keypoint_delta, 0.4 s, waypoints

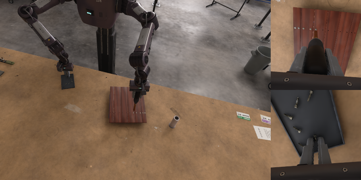R -417 1023 935, 0 100 0, -100 0 -5, 7. L 111 804 614, 0 100 0, -100 0 -6, 33. Base. Camera 1038, 10 77 63, 99 -12 0

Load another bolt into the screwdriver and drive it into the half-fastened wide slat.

R499502499501499501501499501 L500499500533500502467500498 B500500500
